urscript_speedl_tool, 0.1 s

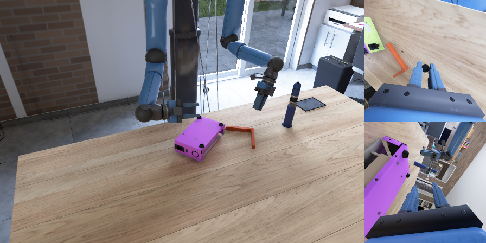R 61 635 1014, 95 11 29, -6 -84 53, 37. L 381 729 1193, -33 88 -35, 76 47 44, 19. Base. Camera 1547, 0 56 83, 100 0 0

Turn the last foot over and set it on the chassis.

speedl(in_tool([-0.064, -0.017, 0.168, -0.19, 0.82, -1.16]), a=5) # right
rq_move(156) # right
speedl(in_tool([-0.043, -0.137, 0.051, 0.90, -0.34, -0.24]), a=5) # left
rq_move(255) # left
set_base([0.000, 0.000, 0.00])
